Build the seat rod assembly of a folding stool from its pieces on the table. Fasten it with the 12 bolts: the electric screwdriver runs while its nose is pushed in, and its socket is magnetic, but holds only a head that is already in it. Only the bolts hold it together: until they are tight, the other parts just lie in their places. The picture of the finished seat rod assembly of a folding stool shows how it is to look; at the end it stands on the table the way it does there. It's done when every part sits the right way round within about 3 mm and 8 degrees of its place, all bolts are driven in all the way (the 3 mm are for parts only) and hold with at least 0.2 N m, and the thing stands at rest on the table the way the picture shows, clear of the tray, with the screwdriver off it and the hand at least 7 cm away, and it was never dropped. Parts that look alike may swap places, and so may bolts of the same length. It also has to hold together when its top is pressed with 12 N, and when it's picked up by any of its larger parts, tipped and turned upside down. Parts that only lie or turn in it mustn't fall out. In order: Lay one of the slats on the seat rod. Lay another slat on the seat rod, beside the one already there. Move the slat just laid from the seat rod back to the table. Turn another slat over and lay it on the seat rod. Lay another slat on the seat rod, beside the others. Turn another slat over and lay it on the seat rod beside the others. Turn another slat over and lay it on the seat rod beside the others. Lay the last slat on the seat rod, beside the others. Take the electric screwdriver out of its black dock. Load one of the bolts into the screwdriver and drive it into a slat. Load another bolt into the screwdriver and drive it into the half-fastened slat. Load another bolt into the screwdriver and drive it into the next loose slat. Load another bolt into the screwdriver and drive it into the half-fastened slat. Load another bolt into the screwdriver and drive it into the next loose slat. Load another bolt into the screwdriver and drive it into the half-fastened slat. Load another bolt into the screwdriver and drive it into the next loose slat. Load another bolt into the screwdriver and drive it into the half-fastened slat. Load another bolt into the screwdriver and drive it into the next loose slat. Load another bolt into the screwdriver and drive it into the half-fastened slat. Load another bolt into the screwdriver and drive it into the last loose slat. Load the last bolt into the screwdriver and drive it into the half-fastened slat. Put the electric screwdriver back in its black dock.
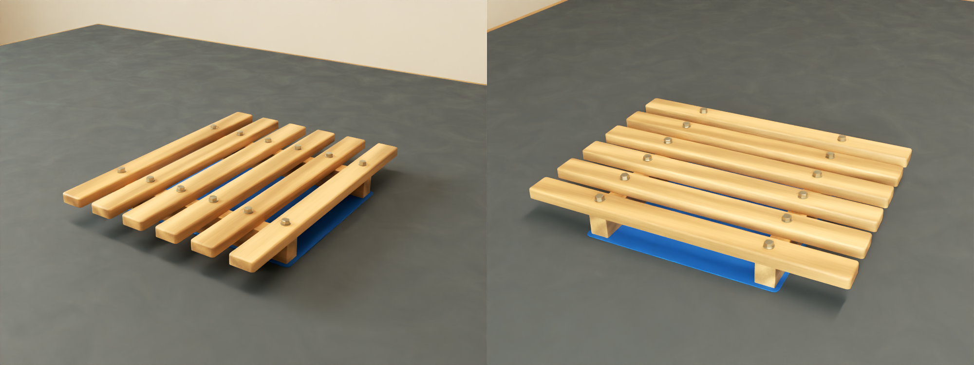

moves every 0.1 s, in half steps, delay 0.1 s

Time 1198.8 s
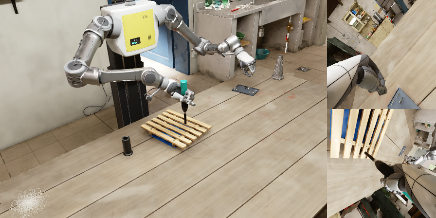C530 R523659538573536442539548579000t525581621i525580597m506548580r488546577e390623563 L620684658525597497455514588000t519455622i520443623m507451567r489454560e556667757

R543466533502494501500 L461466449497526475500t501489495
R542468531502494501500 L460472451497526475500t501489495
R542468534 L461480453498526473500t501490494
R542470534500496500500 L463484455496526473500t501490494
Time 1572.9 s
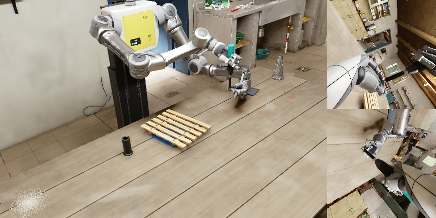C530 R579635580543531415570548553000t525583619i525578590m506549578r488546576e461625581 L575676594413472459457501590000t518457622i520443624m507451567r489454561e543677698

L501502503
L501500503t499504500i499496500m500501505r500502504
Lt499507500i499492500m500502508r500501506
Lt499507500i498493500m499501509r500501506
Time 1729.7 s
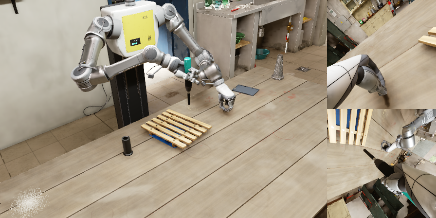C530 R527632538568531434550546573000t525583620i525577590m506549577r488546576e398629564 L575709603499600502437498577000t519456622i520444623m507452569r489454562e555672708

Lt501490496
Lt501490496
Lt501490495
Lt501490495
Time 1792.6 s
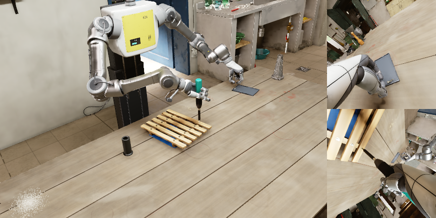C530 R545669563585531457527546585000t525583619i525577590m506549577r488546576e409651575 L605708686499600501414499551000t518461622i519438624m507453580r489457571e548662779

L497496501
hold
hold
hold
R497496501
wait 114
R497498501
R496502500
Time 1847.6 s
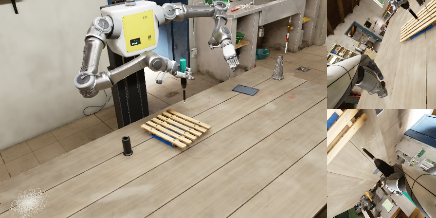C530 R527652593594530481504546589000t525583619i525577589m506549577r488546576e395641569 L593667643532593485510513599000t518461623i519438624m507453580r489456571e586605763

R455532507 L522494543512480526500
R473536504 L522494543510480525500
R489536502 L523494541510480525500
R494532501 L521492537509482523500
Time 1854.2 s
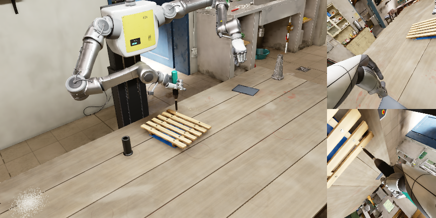C530 R518667594593530480504546589000t525583619i525577589m506549577r488546576e383647575 L601666660500600502482498598000t518461623i519438624m507453580r489456571e583588769

R497500501
hold
R496500502
R494500501
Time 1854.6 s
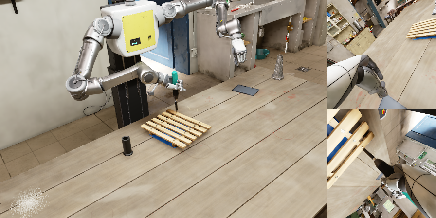C530 R518667594593530480504546589000t525583619i525577589m506549577r488546576e383647575 L601666660500600502482498598000t518461623i519438624m507453580r489456571e583588769

hold
R494500501
hold
R495498504
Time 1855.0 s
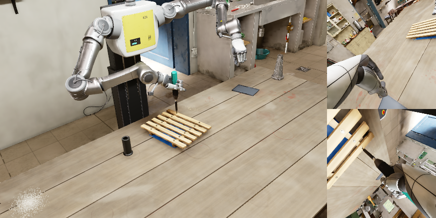C530 R518668594593530480504546589000t525583619i525577589m506549577r488546576e383647575 L601666660500600502482498598000t518461623i519438624m507453580r489456571e583588769

R495498504
hold
R494498501
R496498502
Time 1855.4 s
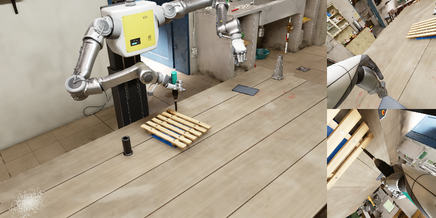C530 R517668594593530480504546589000t525583619i525577589m506549577r488546576e382648575 L601666660500600502482498598000t518461623i519438624m507453580r489456571e583588769

R499498502
R500498500
R500498500
R500498500
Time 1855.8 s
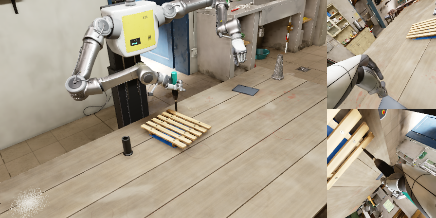C530 R517668594593530480504546589000t525583619i525577589m506549577r488546576e382648575 L601666660500600502482498598000t518461623i519438624m507453580r489456571e583588769

hold
hold
hold
hold
hold
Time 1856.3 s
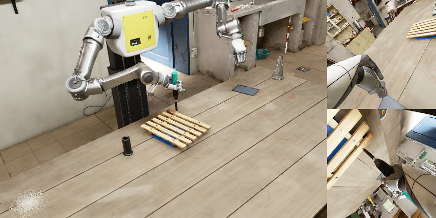C530 R518668594593530480504546589000t525583619i525577589m506549577r488546576e383648575 L601666660500600502482498598000t518461623i519438624m507453580r489456571e583588769

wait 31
R497498501
R497500501
R497502501
R497504501
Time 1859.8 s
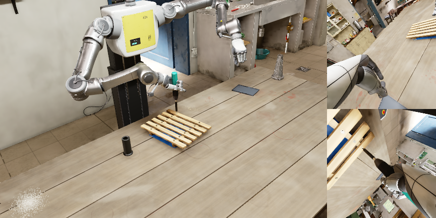C530 R518669594593530480504546589000t525583619i525577589m506549577r488546576e383648575 L601666660500600502482498598000t518461623i519438624m507453580r489456571e583588769

R496504500
R496504500e498508506
R497504501
R497506501
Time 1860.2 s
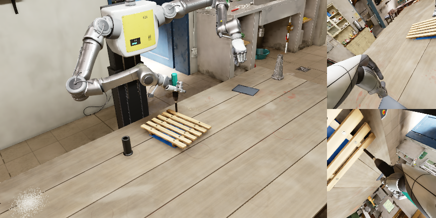C530 R518670594593530480504546589000t525583619i525577589m506549577r488546576e383649576 L601666660500600502482498598000t518461623i519438624m507453580r489456571e583588769

R497506501
R499506502
R500508500500500500500
L498498499
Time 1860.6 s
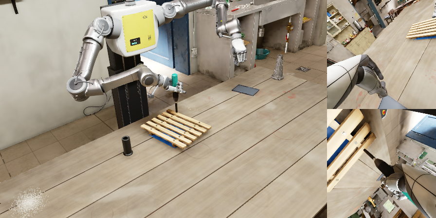C530 R518671594593530480504546589000t525583619i525577589m506549577r488546576e383650576 L601666660500600502482498598000t518461623i519438624m507453580r489456571e583588768

hold
R497506501
hold
hold
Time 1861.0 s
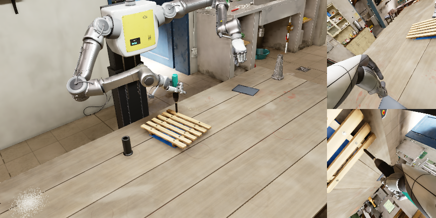C530 R518672594593531480504545589000t525583619i525577589m506549577r488546576e383650576 L601666660500600502482498598000t518461623i519438624m507453580r489456571e583588768

hold
R497506501
hold
R496506500
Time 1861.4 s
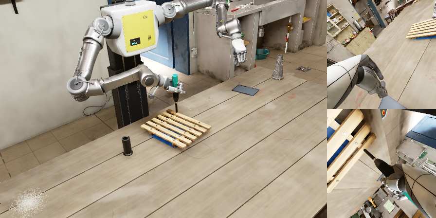C530 R518672594593531480504545589000t525583619i525577589m506549577r488546576e383650576 L601666660500600502482498598000t518461623i519438624m507453580r489456571e583588768

hold
hold
R497506501
hold
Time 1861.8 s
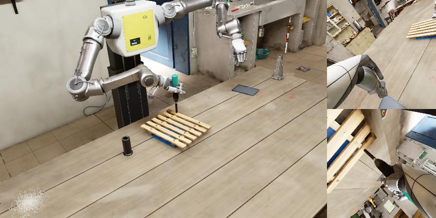C530 R518672594593531480504545589000t525583619i525577589m506549577r488546576e383650576 L601666660500600502482498598000t518461623i519438624m507453580r489456571e583588768

R497506501
hold
hold
R497506501
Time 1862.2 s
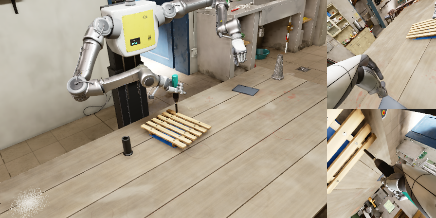C530 R518672594593531480504545589000t525583619i525577589m506549577r488546576e383650576 L601666660500600502482498598000t518461623i519438624m507453580r489456571e583588768

hold
R496506502
hold
hold
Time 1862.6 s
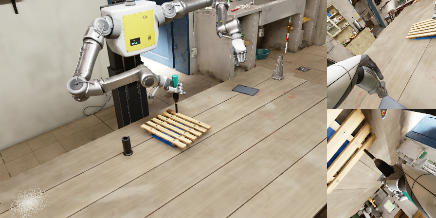C530 R518673594593531480504545589000t525583619i525577589m506549577r488546576e383650576 L601666660500600502482498598000t518461623i519438624m507453580r489456571e583588768

R496506500
hold
R497508501
hold
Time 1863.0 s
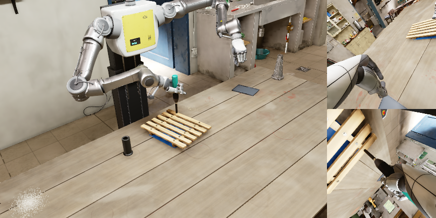C530 R518673594593531480504545589000t525583619i525577589m506549577r488546576e383650577 L601666660500600502482498598000t518461623i519438624m507453580r489456571e583588768

hold
hold
R496508500
hold
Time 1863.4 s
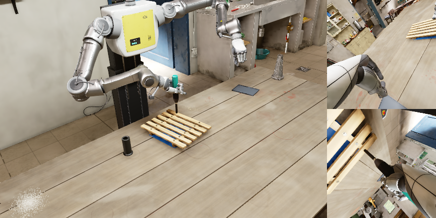C530 R518673594593531480504545589000t525583619i525577589m506549577r488546576e383650577 L601666660500600502482498598000t518461623i519438624m507453580r489456571e583588768

hold
R497508501
hold
hold
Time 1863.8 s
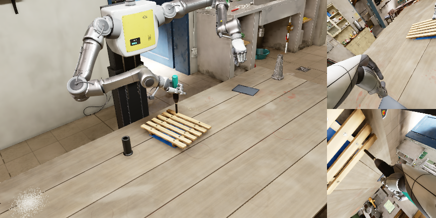C530 R518673594593531480504545589000t525583619i525577589m506549577r488546576e383650577 L601666660500600502482498598000t518461623i519438624m507453580r489456571e583588768

hold
hold
hold
hold
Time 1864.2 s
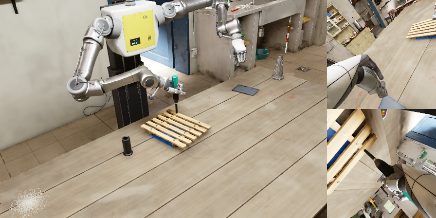C530 R518674594593531480504545589000t525583619i525577589m506549577r488546576e383650577 L601666660500600502482498598000t518461623i519438624m507453580r489456571e583588768

hold
hold
hold
hold
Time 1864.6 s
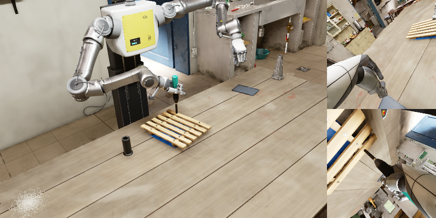C530 R518674594593531480504545589000t525583619i525577589m506549577r488546576e383650577 L601666660500600502482498598000t518461623i519438624m507453580r489456571e583588768

hold
hold
hold
hold
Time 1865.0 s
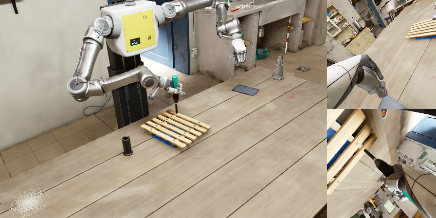C530 R518674594593531480504545589000t525583619i525577589m506549577r488546576e383650577 L601666660500600502482498598000t518461623i519438624m507453580r489456571e583588768

R496504502
R496498502
R493494503499498497500
R495494504499494497500
R496494502
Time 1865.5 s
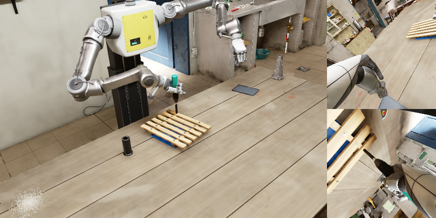C530 R518673594593530481503546589000t525583619i525577589m506549577r488546576e383650576 L602666660500600502482498598000t518461623i519438624m507453580r489456571e583588768

R497492501500498500500
R497490501
R498490503
R497492505
